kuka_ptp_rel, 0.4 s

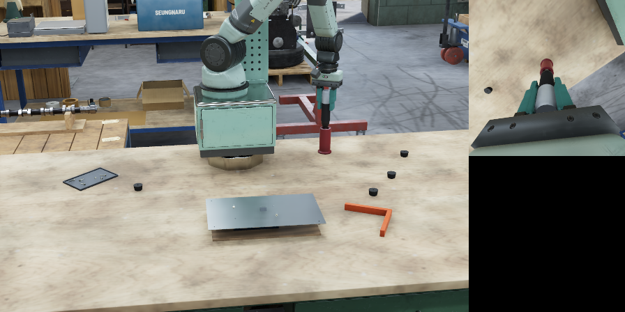R joints -57 36 43 132 -52 32 -8, -22 319 171, 1 -1 -100, -50 -87 0, 31. Camera 2013 -197 838, -92 9 -38, 10 99 -2

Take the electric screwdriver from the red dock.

PTP_REL {A1 14.14, A2 -9.70, A3 16.00, A4 -2.65, A5 17.50, A6 10.68, A7 -14.87}
GRIP(21.1)
